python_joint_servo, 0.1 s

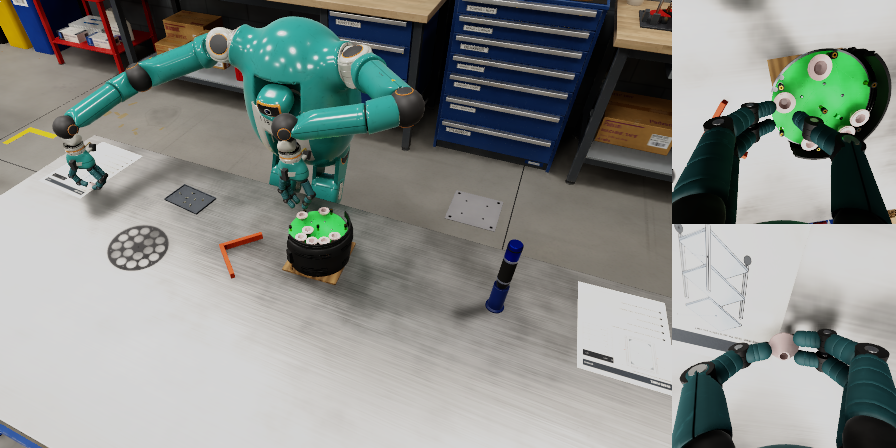R joints 42 68 -27 62 74 -82 -110, 468 -571 16, 0 0 -100, -25 97 0, 21, tips 0 -21 129, 12 17 130, -12 18 131. L joints 92 69 -78 117 -89 86 151, 418 214 166, 0 9 -100, 14 99 9, 18, tips 0 18 145, 12 -16 147, -12 -17 147. Torso joints 463. Base. Camera 1307 725 1007, -68 -30 -67, -40 91 -1
right.servo_j([0.725, 1.190, -0.476, 1.073, 1.285, -1.433, -1.920])
right.gripper.move(0.021)
right.move_thumb(0.000, -0.021, 0.129)
right.move_index(0.012, 0.017, 0.130)
right.move_middle(-0.012, 0.018, 0.131)
left.servo_j([1.612, 1.197, -1.354, 2.044, -1.562, 1.504, 2.629])
left.gripper.move(0.018)
left.move_thumb(0.000, 0.018, 0.145)
left.move_index(0.012, -0.016, 0.147)
left.move_middle(-0.012, -0.017, 0.147)
torso.move(0.463)
base.move(0.000, 0.000, 0.000)

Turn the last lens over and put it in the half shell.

right.servo_j([0.698, 1.221, -0.435, 1.158, 1.348, -1.475, -1.888])
right.gripper.move(0.006)
right.move_thumb(0.000, -0.018, 0.128)
right.move_index(0.012, 0.014, 0.129)
right.move_middle(-0.012, 0.015, 0.130)
left.servo_j([1.604, 1.253, -1.299, 2.068, -1.501, 1.453, 2.484])
left.gripper.move(0.017)
left.move_thumb(0.000, 0.018, 0.146)
left.move_index(0.012, -0.016, 0.146)
